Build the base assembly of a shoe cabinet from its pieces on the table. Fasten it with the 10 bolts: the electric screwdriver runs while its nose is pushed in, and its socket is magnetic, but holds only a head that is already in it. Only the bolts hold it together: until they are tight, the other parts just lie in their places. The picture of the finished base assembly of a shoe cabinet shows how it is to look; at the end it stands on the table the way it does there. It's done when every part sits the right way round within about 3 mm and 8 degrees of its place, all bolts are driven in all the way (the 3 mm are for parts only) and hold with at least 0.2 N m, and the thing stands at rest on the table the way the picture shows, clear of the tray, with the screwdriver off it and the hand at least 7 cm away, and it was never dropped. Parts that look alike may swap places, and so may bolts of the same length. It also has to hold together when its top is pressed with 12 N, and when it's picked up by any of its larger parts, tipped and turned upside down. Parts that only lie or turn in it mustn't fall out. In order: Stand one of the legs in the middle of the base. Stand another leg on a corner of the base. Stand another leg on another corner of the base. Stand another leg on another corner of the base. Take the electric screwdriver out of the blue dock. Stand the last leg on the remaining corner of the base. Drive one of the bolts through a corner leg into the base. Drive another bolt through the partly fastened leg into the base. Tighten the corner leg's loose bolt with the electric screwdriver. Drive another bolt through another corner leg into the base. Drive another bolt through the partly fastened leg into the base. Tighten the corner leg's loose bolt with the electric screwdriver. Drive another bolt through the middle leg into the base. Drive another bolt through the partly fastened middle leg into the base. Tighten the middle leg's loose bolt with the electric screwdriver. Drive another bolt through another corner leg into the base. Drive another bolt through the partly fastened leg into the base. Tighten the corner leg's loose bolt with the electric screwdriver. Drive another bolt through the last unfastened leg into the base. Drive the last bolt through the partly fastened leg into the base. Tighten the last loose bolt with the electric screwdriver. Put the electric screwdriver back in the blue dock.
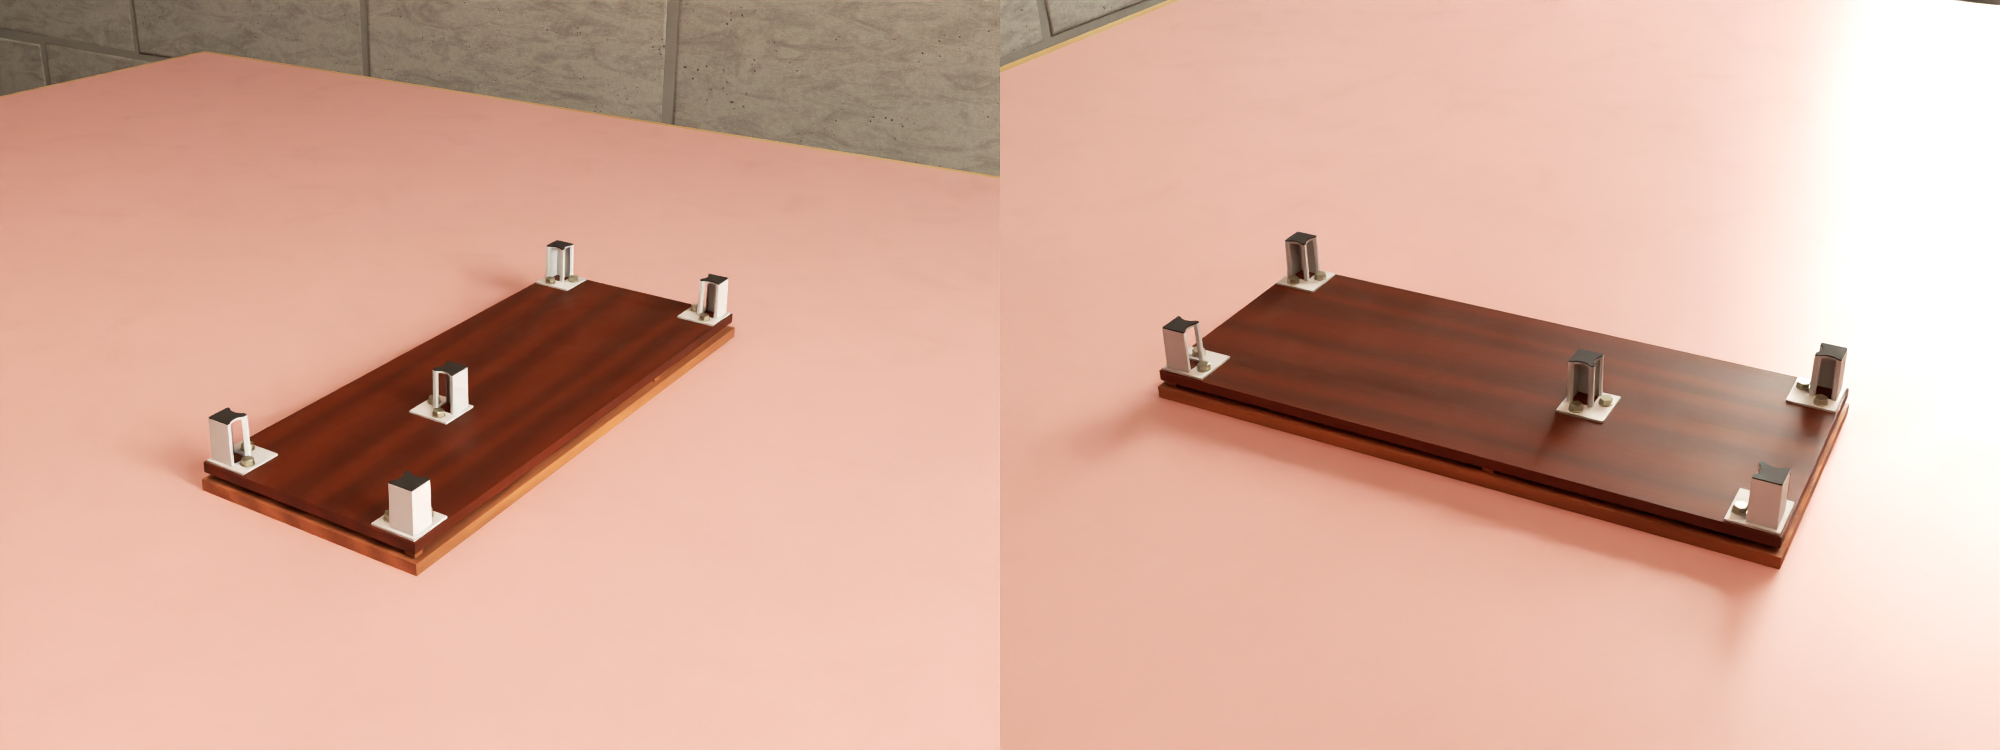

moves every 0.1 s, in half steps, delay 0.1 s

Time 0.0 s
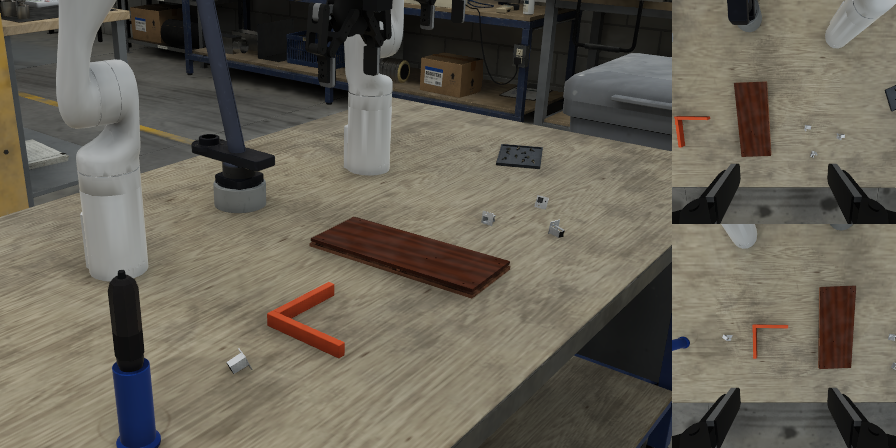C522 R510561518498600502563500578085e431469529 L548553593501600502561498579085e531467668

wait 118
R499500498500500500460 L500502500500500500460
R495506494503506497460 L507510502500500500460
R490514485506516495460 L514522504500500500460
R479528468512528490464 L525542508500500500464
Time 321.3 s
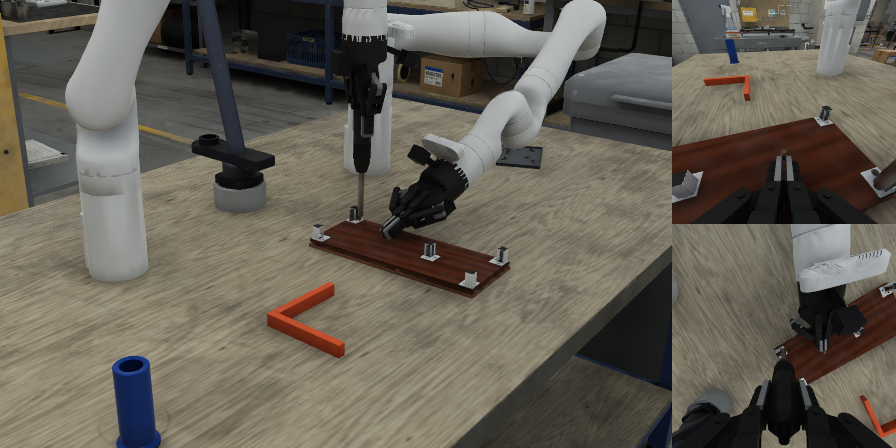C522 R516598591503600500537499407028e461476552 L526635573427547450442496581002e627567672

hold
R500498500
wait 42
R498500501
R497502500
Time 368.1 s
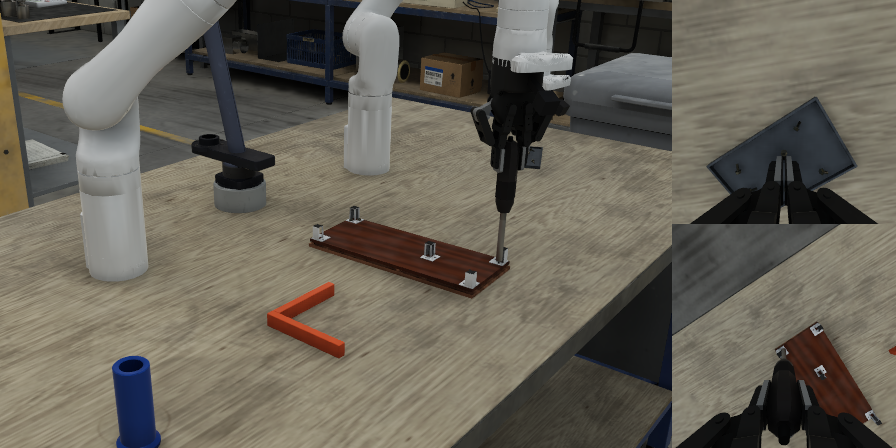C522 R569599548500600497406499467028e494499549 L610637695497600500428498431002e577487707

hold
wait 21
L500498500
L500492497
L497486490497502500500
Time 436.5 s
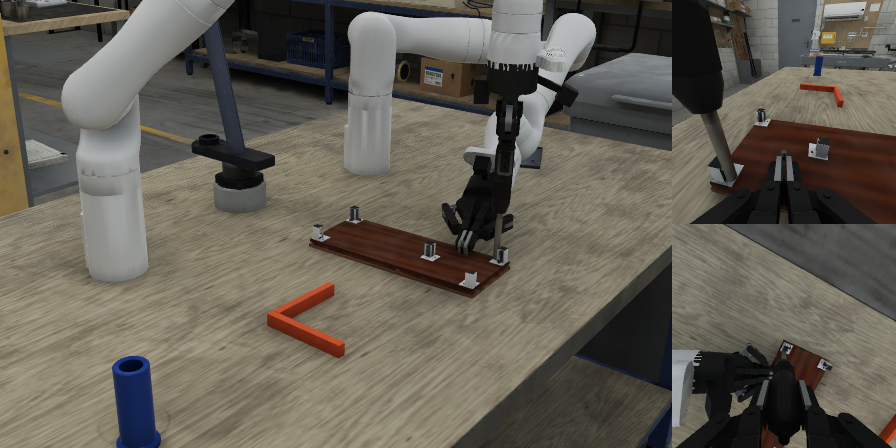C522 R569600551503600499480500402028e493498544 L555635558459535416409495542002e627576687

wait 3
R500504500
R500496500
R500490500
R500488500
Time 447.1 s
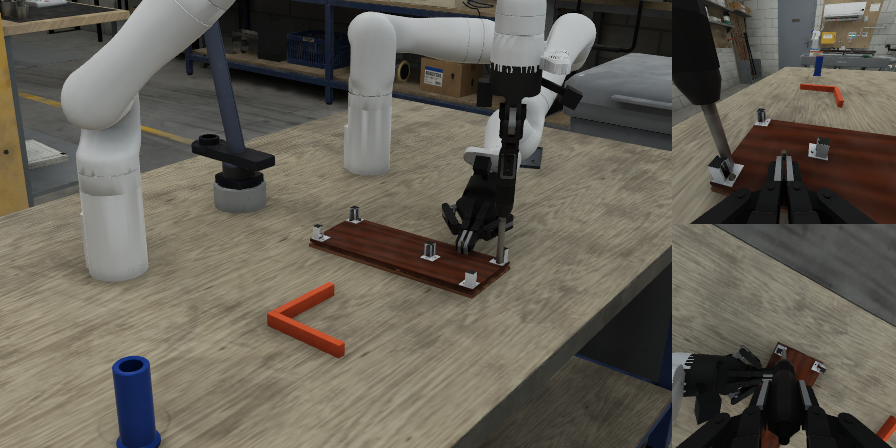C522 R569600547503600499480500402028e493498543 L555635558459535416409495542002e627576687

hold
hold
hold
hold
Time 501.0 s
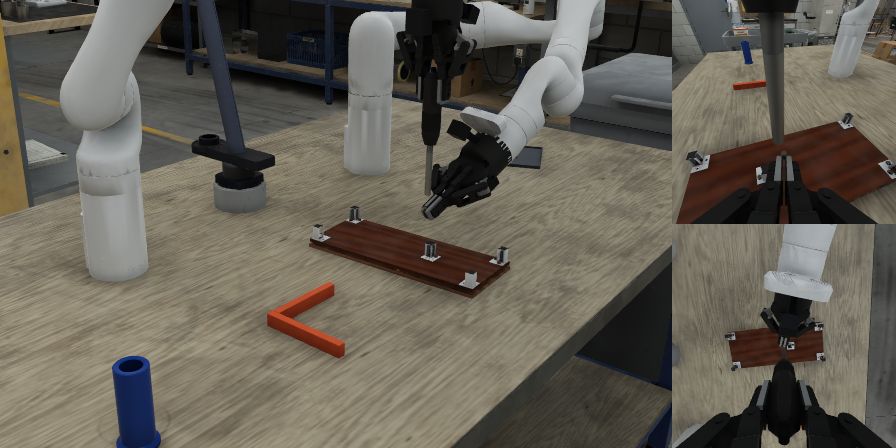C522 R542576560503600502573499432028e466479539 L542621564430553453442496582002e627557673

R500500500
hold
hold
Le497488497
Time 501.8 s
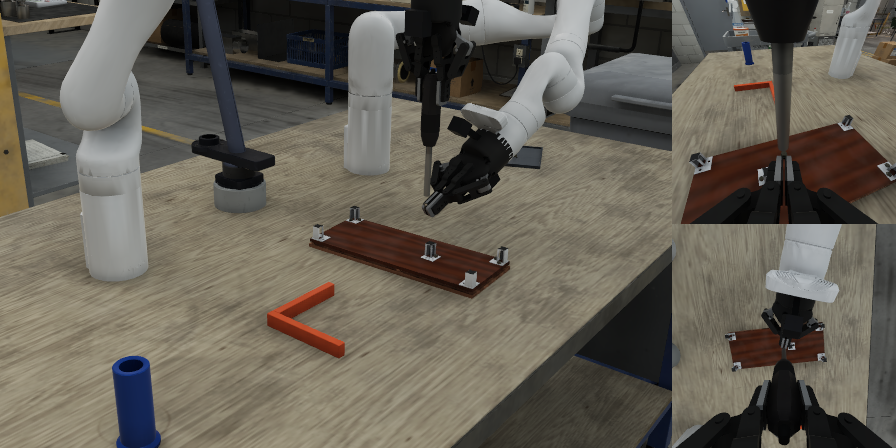C522 R542576560503600502573500432028e466479539 L542621564430553453442496582002e626555672

hold
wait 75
R500504500
R498512501
R498514501
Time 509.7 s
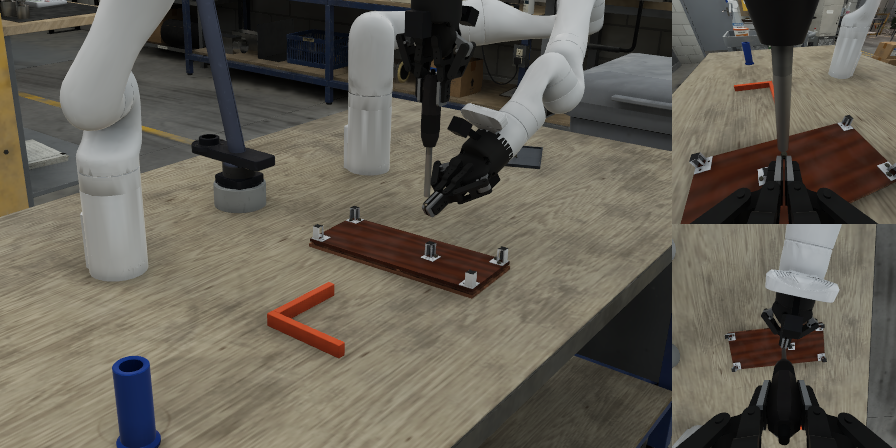C522 R542577560503600502573499432028e466479539 L542621564430553453442496581002e626556672

R498512501
R500506500
R500506500
R499502498
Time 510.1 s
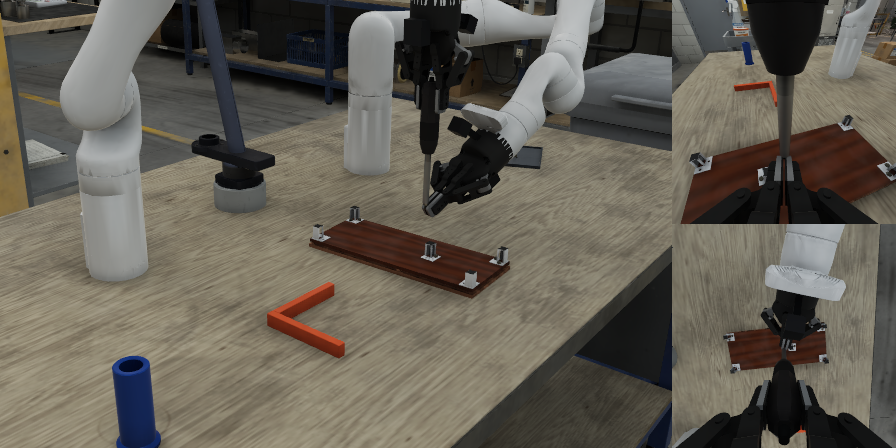C522 R541579560503600502573499432028e467479539 L542621564430553453442496581002e626556672

hold
R500500497
L502498499
R503500500
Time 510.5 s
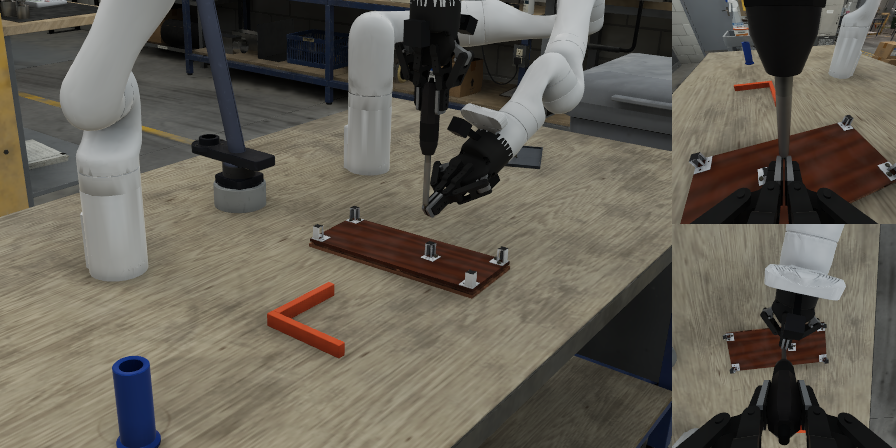C522 R541580560502600502573500432028e467479539 L542621564430553453442496581002e626555672

R503500503 L500498500
R498500504
hold
R497500500
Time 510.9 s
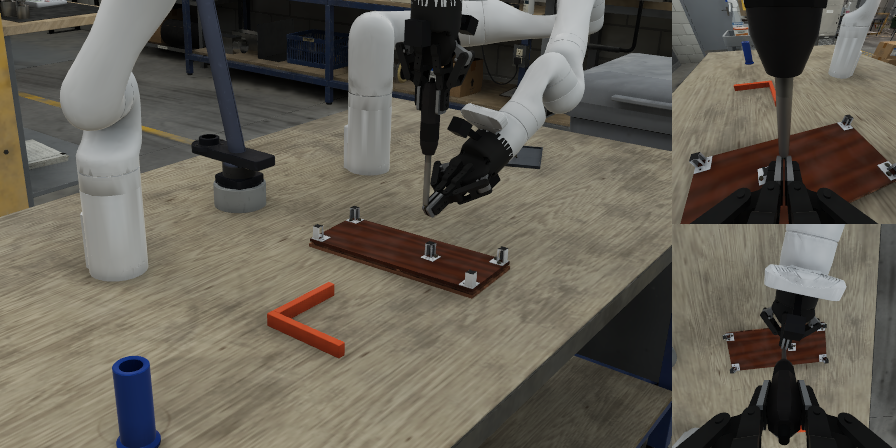C522 R541579560503600502573499432028e467479540 L542621564430553453442496582002e626555672

R497500497
R500502497
R503502497
R503502500
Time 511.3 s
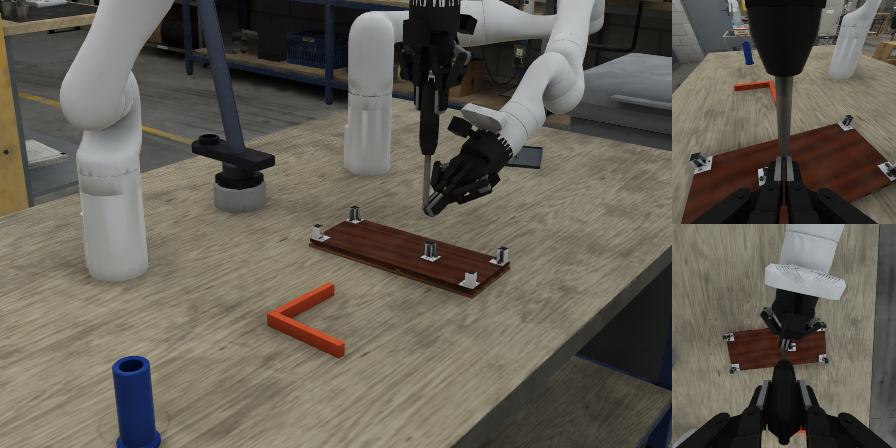C522 R541580560502600502573500432028e467479539 L542621564430553453442496581002e626555672

R498502501
hold
hold
hold
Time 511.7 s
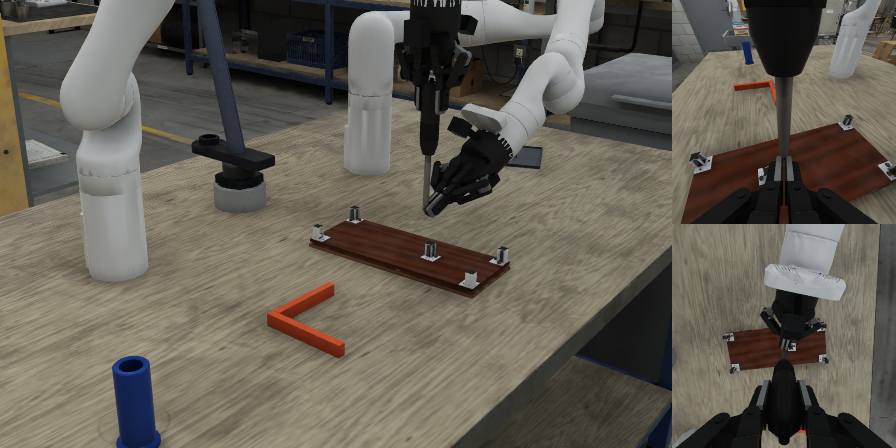C522 R541580560503600502573499432028e467479539 L542621564430553453442496582002e626555672

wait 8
R500500500
R500498500501508502500
R501498502501522502500
R501500502500532500500
R501500502500536500500
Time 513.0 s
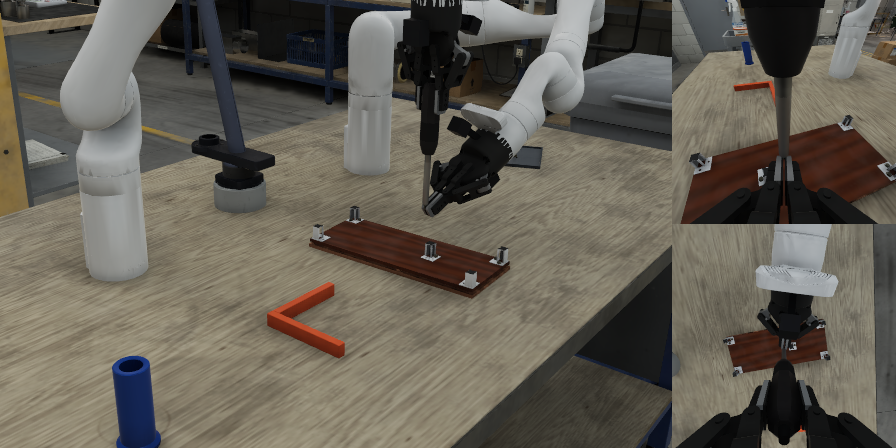C522 R541579560502600502563500422028e467479540 L542621564430553453442496582002e626555672

R500500500500536500500
R500500500502536499500
R500500500502534499500
R501502502500522500500
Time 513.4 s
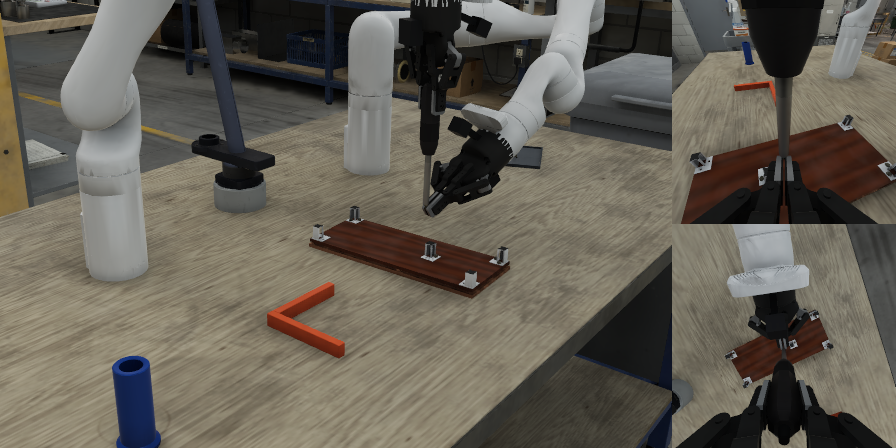C522 R541580559503600501540500409028e466478542 L542620563430553452442496582002e626556672

hold
hold
hold
R500500500
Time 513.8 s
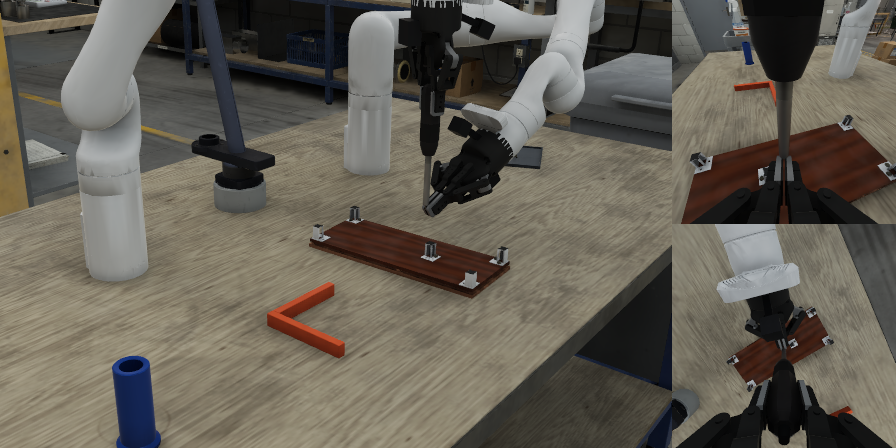C522 R541580560503600501537499407028e467479543 L542621564430553453442496581002e626555672

R500500500
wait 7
R500500500502504499500
R500500500502516499500
R500500500500530500500
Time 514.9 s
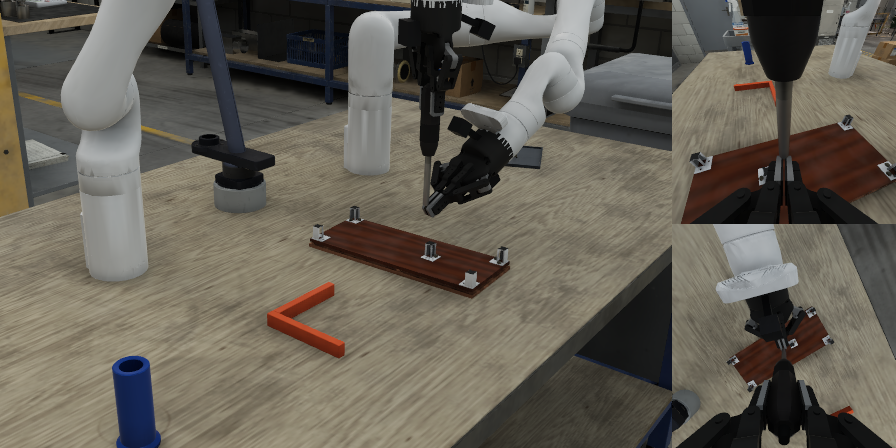C522 R541580559503600501533500405028e466478543 L542621564430553453442496582002e626555672

R501500502500536500500
R501500502500536500500
R500500500502534499500
R500500500502536499500
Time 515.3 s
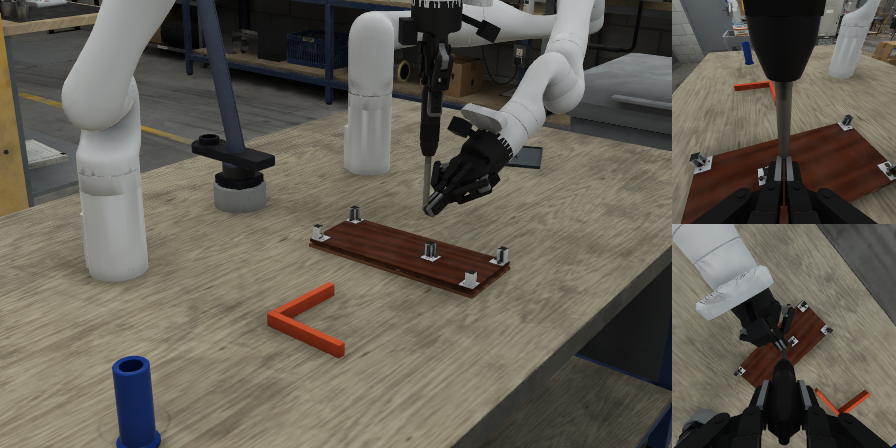C522 R541580560503600500507500400028e466478545 L542621564430553453442496582002e626555672

R500500500500536500500
R501500502500536500500
R501500502500530500500
R500502500502516499500
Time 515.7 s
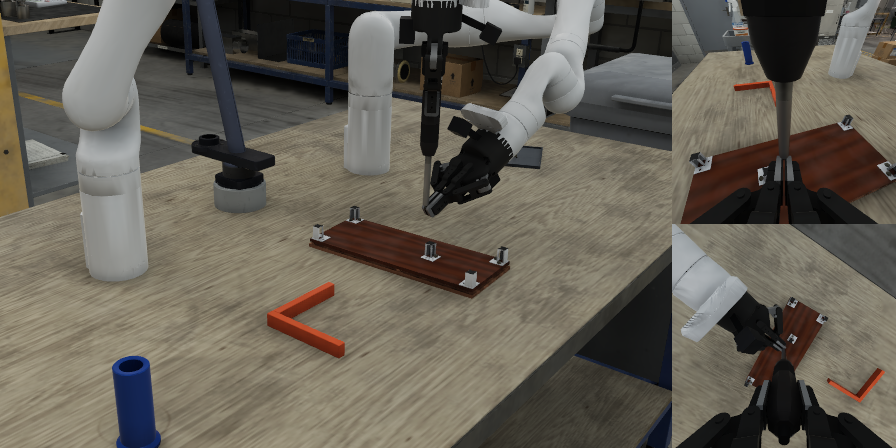C522 R541580560503600499481500402028e466478546 L542621564430553453442496582002e626555672

hold
R500502500
hold
hold
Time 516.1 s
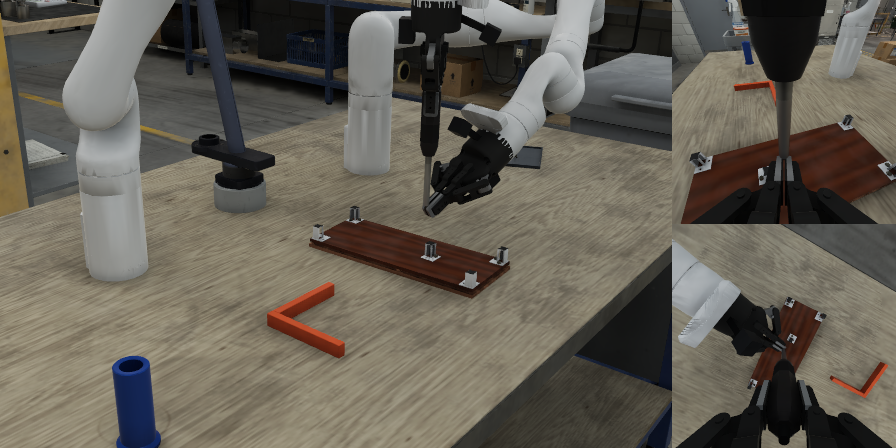C522 R541580560503600499480500402028e466478546 L542621564430553453442496581002e626555672

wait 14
L500498500500500500514
L500498500500500500504
hold
L500500500
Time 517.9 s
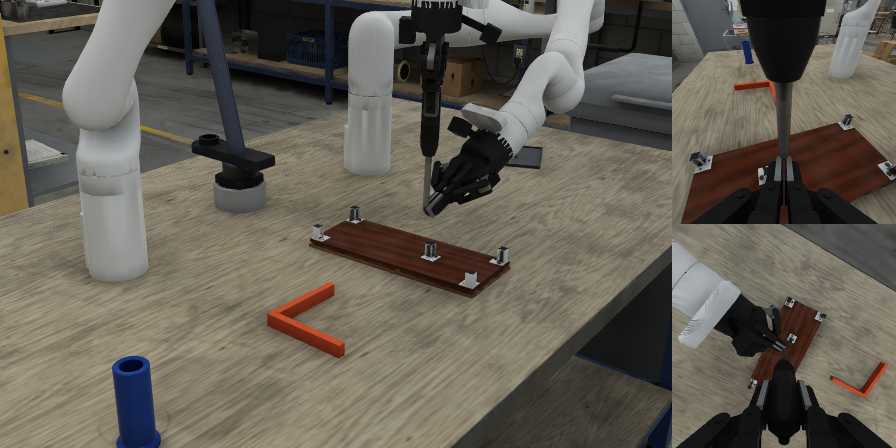C522 R541580560503600499480500402028e466478546 L542620563430553453442496582011e626555672

hold
hold
hold
L501500502
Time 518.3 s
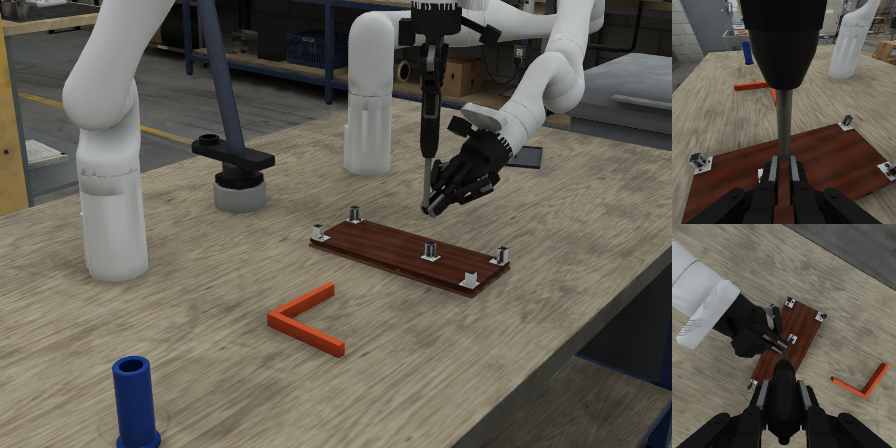C522 R541581560503600499480500402028e466478546 L542620564430553453442496582010e626555672

L505500503
R500500497 L512496511
R499502496 L521492519503498500504
R499514486 L530488537513492503500
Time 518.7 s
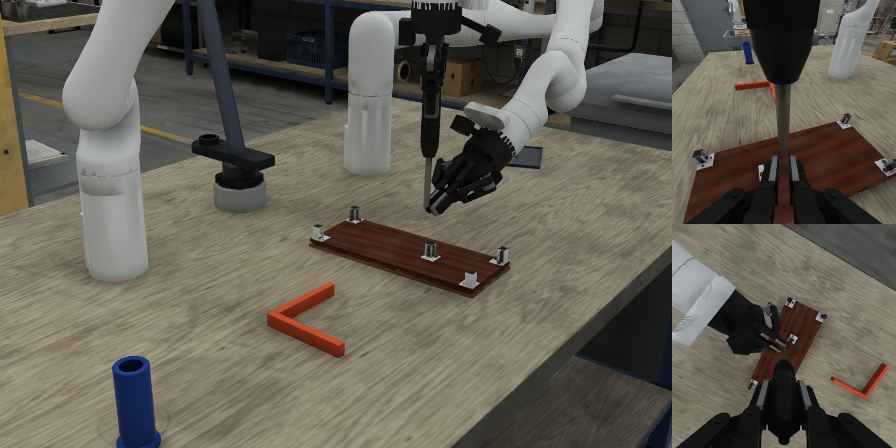C522 R541581559503600500480500402028e466478546 L544620566430554453442496581010e626554675

R498524476 L540486555522484505500
R498538466 L545488574535476508500
R498544466 L542492590547468511497
R497546474 L541494598553462511500
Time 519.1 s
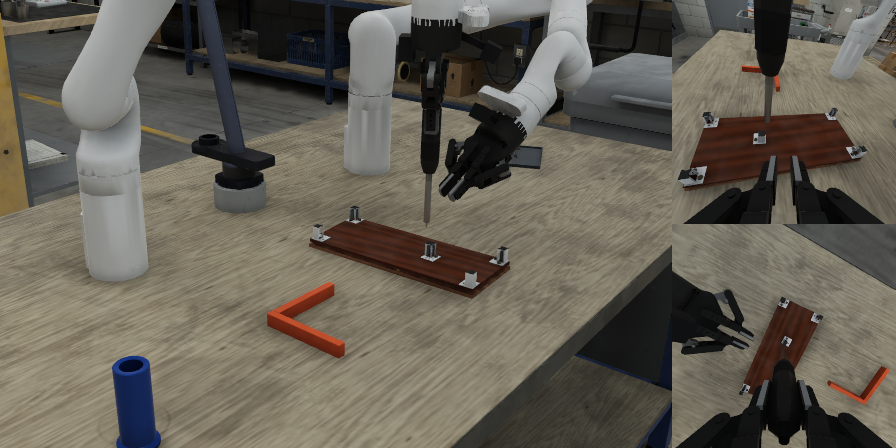C522 R540588553503600500480500402028e467479544 L553617580435561455430474566014e621538688

R500538484 L540496604553458511500
R502526496 L543498604552454510500
R502516499 L543500604552452507500
R501510502 L542502603549452507500
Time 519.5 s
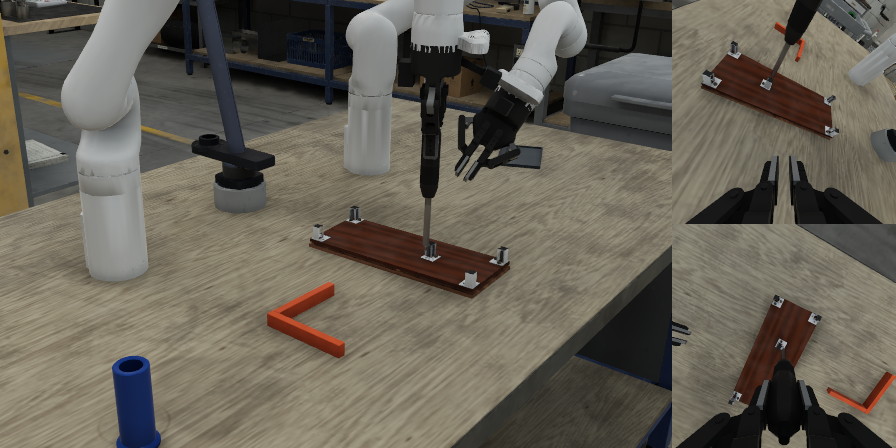C522 R541595551503600500480500402028e470480543 L562616601445573460417450525011e607514699

R501508502 L542504603549450507500
R501504502 L543506604548448505500
R501502502 L542506605544446503500e418424510
L543508604542444502500
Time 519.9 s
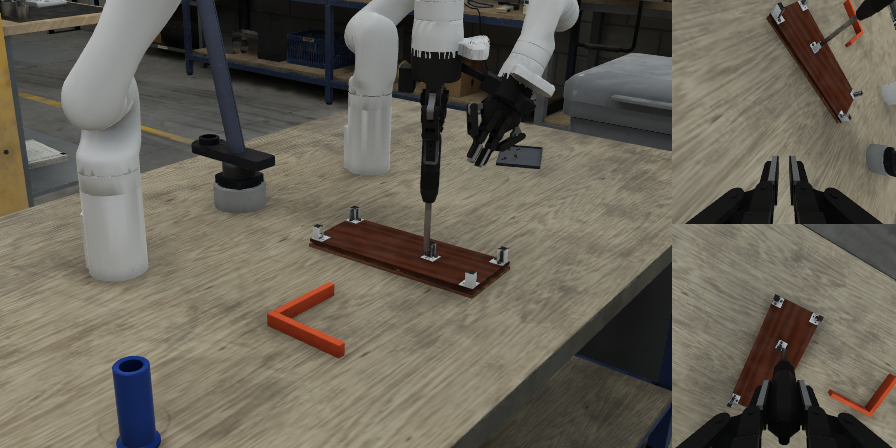C522 R541596551503600500480500402028e470481543 L572617622455583467419447474011e590496704

R498500501 L545510603541442500500
L545510603539442497500
R500498500 L543514604536440497500
L542516603535440495500
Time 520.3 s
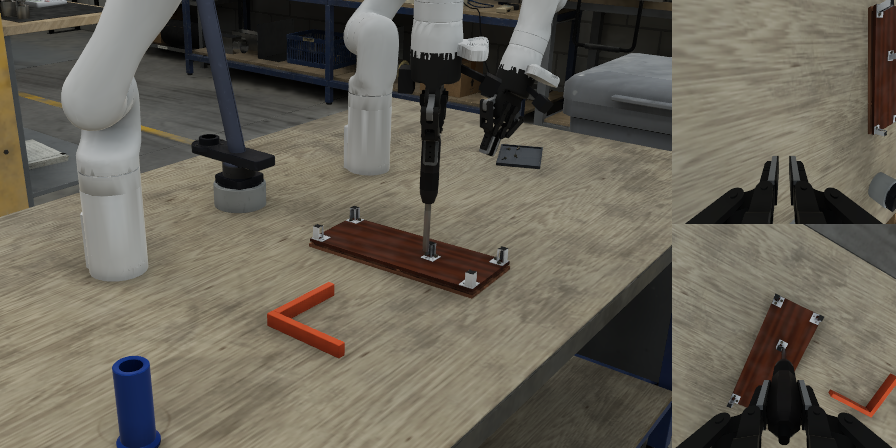C522 R541597552503600500480500402028e470481543 L581620644468592475442460429011e575484702

L543518601533438494500e458472480
L543518601531438490500
L543520601528436490500
L543522601526436487500
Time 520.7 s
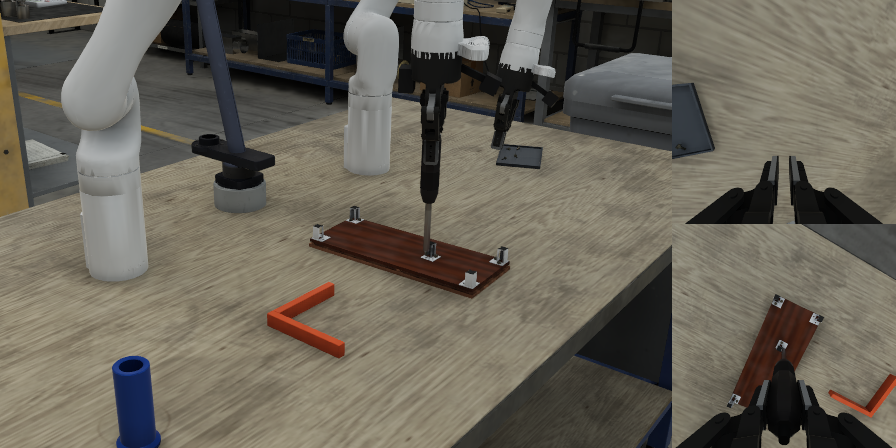C522 R541597552503600500480500402028e470481543 L592625665483597484481481404011e568480698

L543524601524436485500
L540526594521442485500
L536530579517450486500
L527534558512464490500
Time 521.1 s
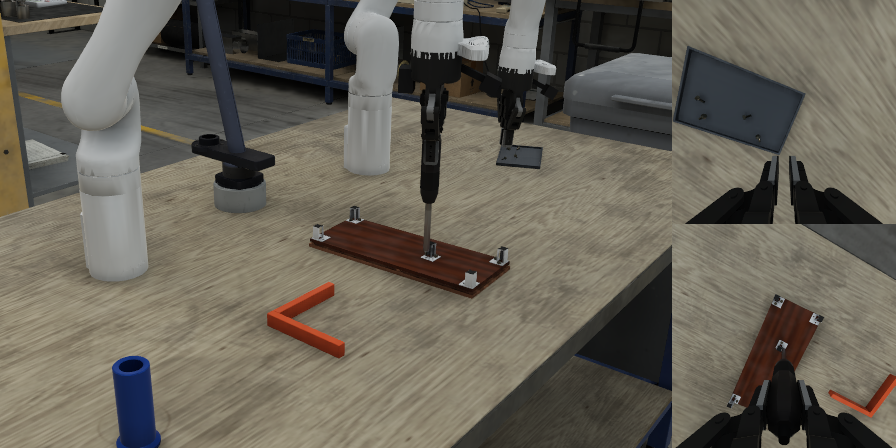C522 R541597552503600500480500402028e470481543 L601631686497600494523495403011e568479696

L519532536508476494500
L508526517505488496500
L503518503
L502510499
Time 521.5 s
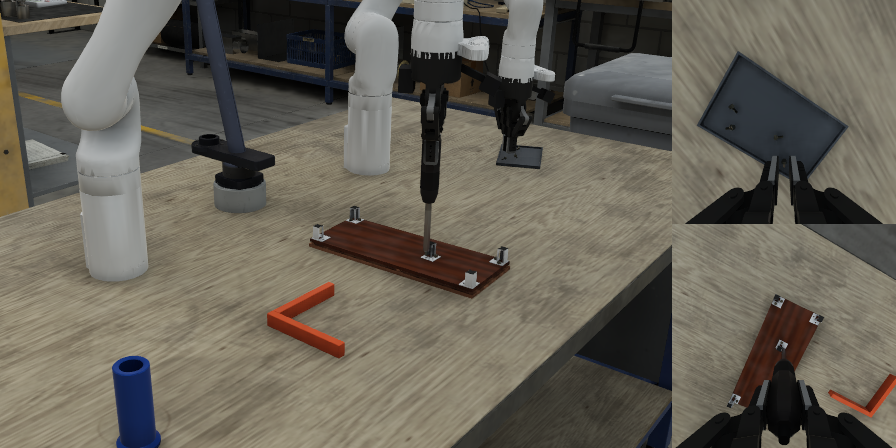C522 R541597552503600500480500402028e470481543 L603636691500600497534497406011e574482696

hold
hold
hold
hold
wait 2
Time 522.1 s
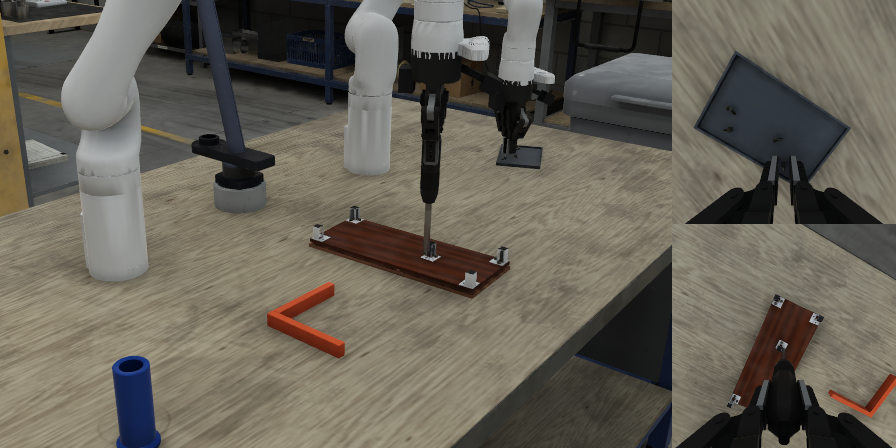C522 R541597552503600500480500402028e470481543 L603636691500600497534497406011e574482695

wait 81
R500500500 L500502500
R501502502 L500506500
R501502502 L497510500
R501502502 L497510500
R502500499 L500510500
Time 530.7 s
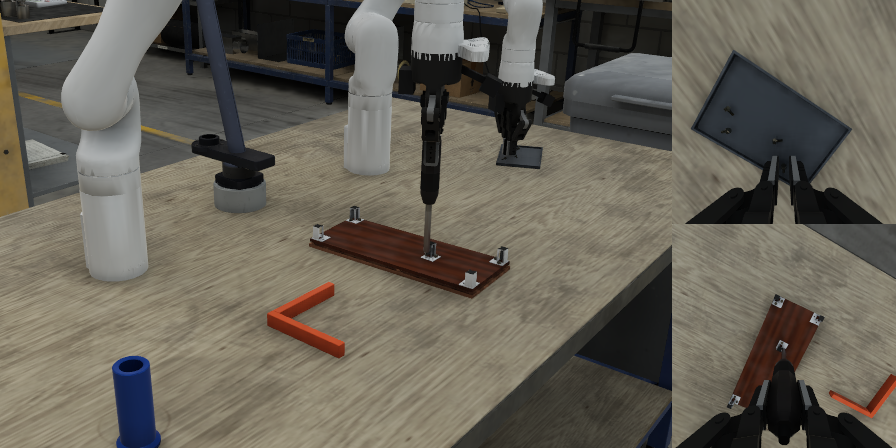C522 R541597552503600500480500402028e471481543 L603638691500600497534497406011e576483695

R500502500 L503510500
L500510500
R500500500 L500508500
R500500500
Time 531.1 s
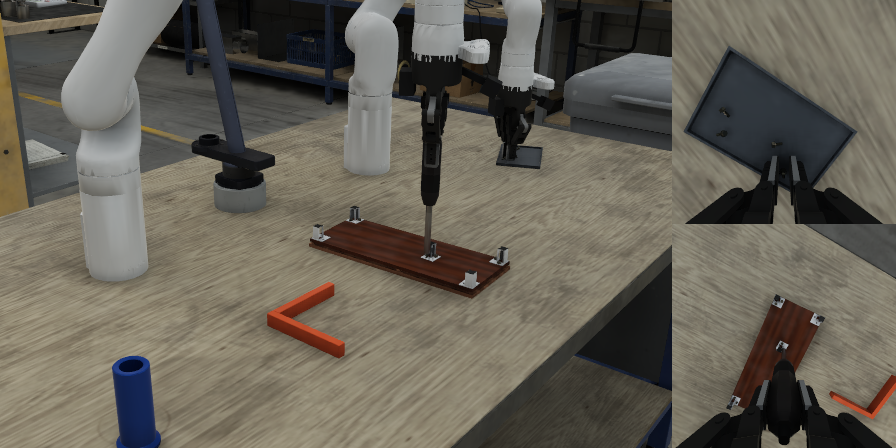C522 R541598552503600500480500402028e471481543 L604640691501600497534497406011e578484695

R500502500
R499502498
hold
R500500500
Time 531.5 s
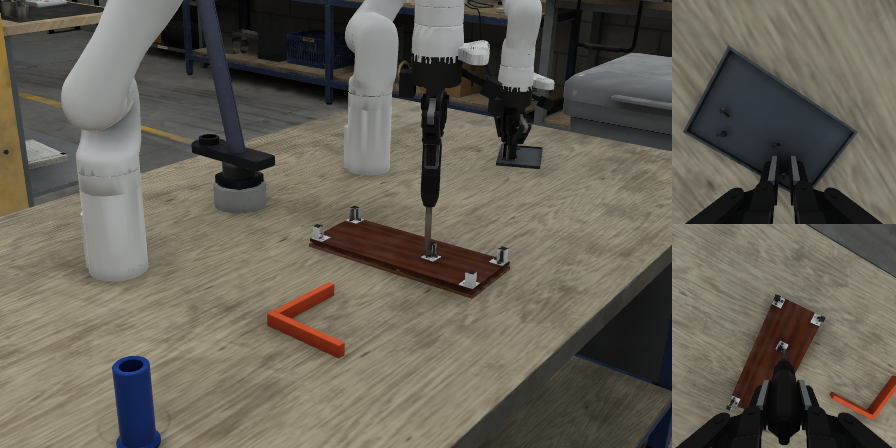C522 R541598552503600500480500402028e471481543 L604640691500600497534497406011e578484695

R500500500 L498504501500500500500
hold
hold
Le507502487
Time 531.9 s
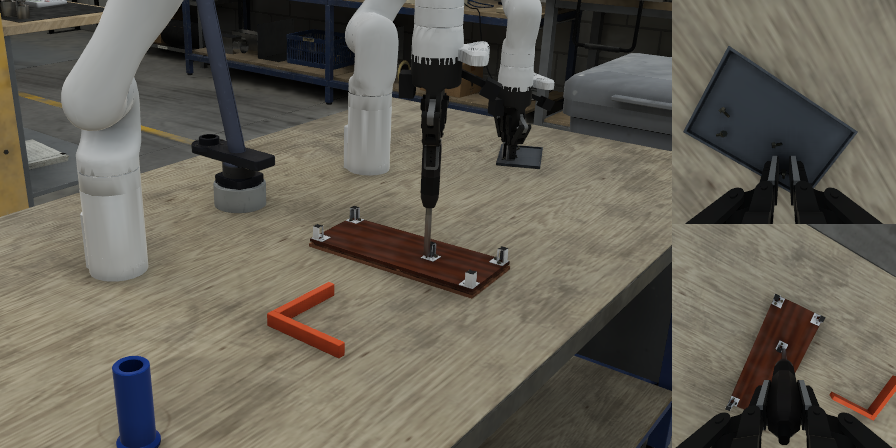C522 R541599552503600500480500402028e471481543 L604640691501600497534497406011e578484695

hold
hold
L497504500500500500489
hold
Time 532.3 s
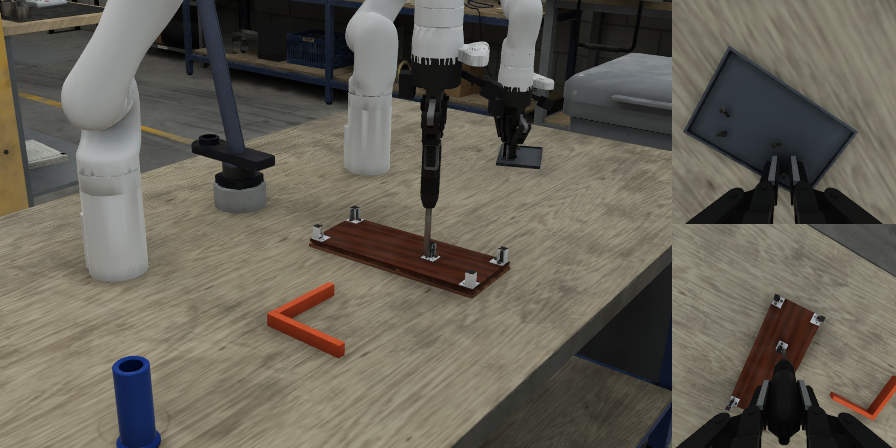C522 R541599552503600500480500402028e471481543 L603640691501600497534497406011e578484693

hold
hold
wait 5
L500498500
L502490499
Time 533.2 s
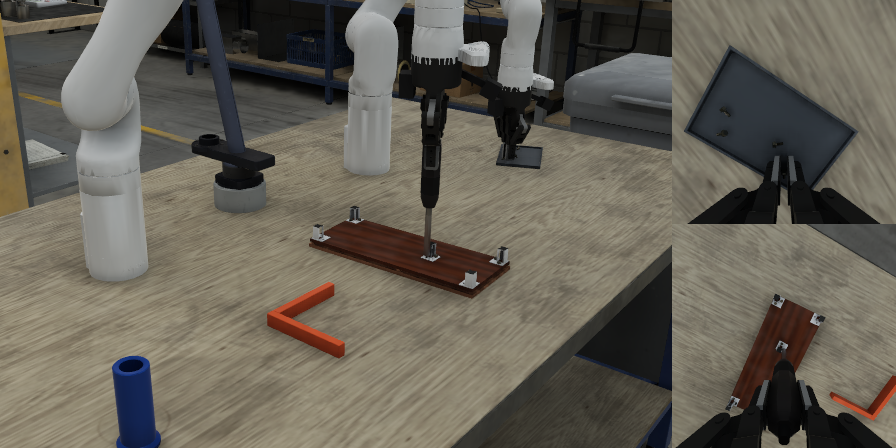C522 R541599552503600500480500402028e471481543 L603640691501600497534497406006e578484693

L512486496
L527488489
L531496485
L527504489
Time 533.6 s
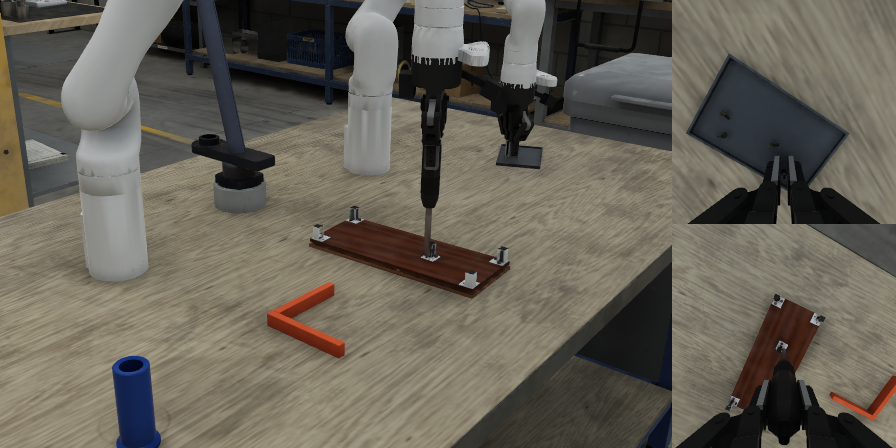C522 R541599552503600500480500402028e471481543 L607637689501600497534497406006e577483691

L516512495
L507512497500500500514
L500508497500500500505
L500504500
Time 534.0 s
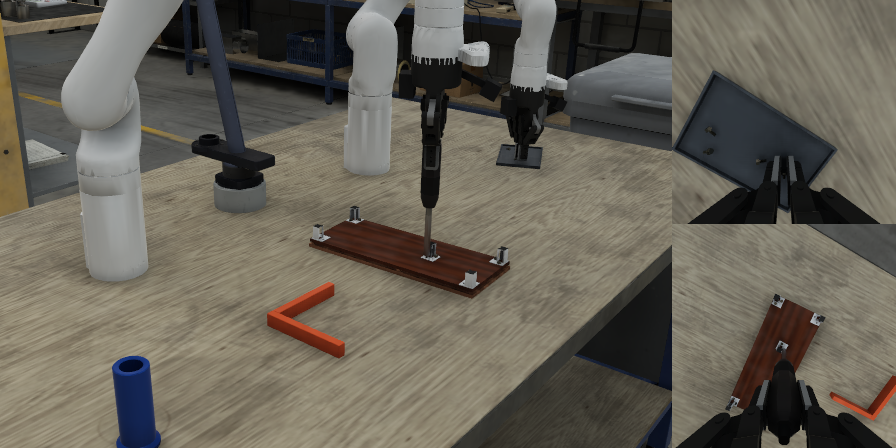C522 R541599552503600500480500402028e471481543 L610639688500600497534497406006e580485691

hold
hold
hold
hold
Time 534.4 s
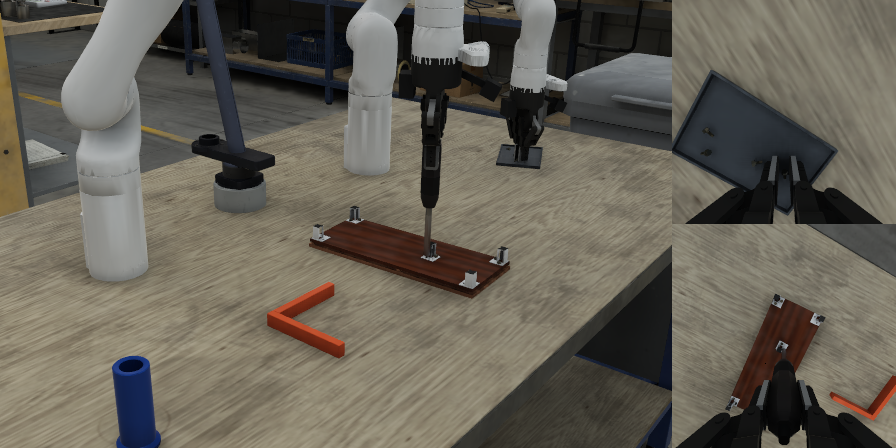C522 R541599552503600500480500402028e471481543 L610640688500600497534497406011e581485691

hold
L500500500
L500496500
L500490500500500500503
L495488497500500500503
L484488493500500500497
L475492492500500503500
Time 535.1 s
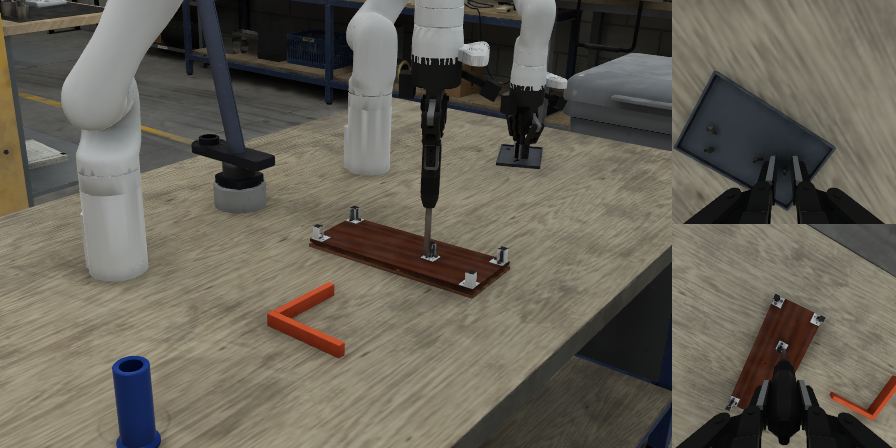C522 R541599552503600500480500402028e471481543 L609638688500600497534497406014e578484690

L477496493
L483500495
L493500498
hold
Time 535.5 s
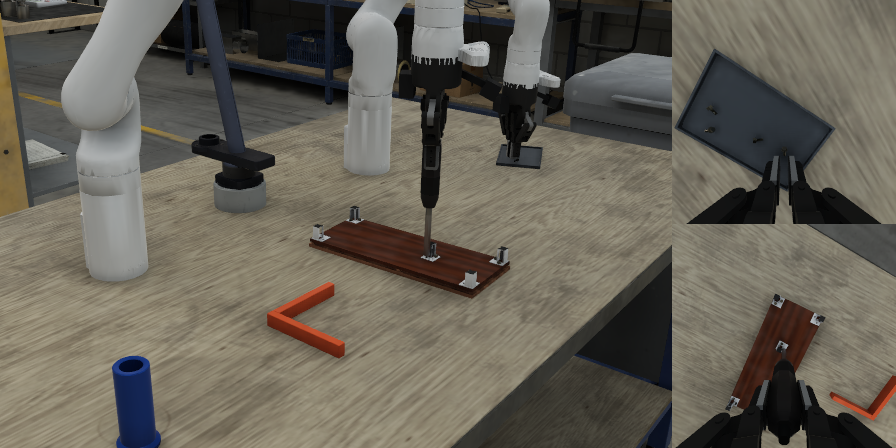C522 R541599552503600500480500402028e471481543 L605637686499600497534498406008e577483689

hold
hold
L500500500
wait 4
Le506500469
hold
